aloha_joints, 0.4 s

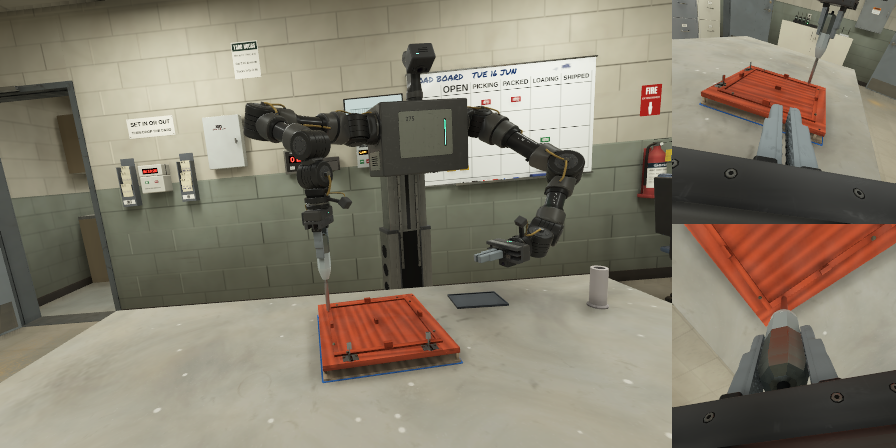R joints 102 66 -125 109 -66 -3 68, 424 -472 216, 1 1 -100, 89 -46 0, 34. L joints 58 20 -125 74 38 26 -112, 490 -36 151, 11 -99 -7, -99 -11 0, 6. Torso joints 850. Base. Camera 1255 -586 428, -97 18 -16, 20 98 -9
[1.010, 0.356, -2.177, 1.297, 0.659, 0.447, -1.960, 0.05, 1.785, 1.153, -2.176, 1.905, -1.143, -0.047, 1.190, 0.31, 0.850, 0.000, 0.000, 0.000]

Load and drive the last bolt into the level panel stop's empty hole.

[1.010, 0.355, -2.177, 1.296, 0.659, 0.448, -1.959, 0.07, 1.775, 1.153, -2.177, 1.899, -1.133, -0.050, 1.186, 0.22, 0.849, 0.000, 0.000, 0.000]
